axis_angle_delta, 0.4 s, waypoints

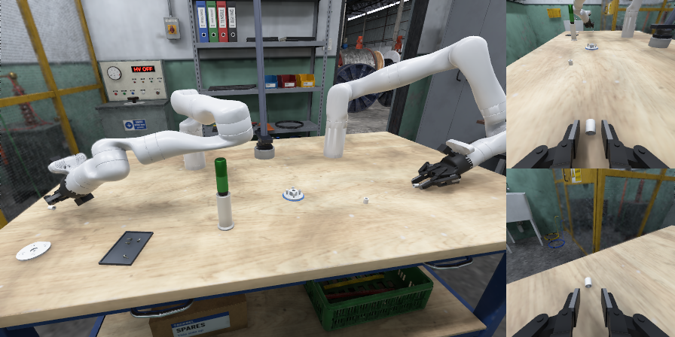R 356 -710 59, -44 -75 -49, -87 50 0, 30. L 429 482 22, -5 -87 -50, -100 6 0, 30. Camera 1072 -216 415, -91 13 -40, 16 99 -2

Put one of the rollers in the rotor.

right position: 0.0 0.0 0.0; rotation: 0.89 -0.29 -0.35 0.5; gripper: 2.9
left position: 0.0 -0.1 -0.2; rotation: 0.81 0.22 -0.55 0.6; gripper: 0.4
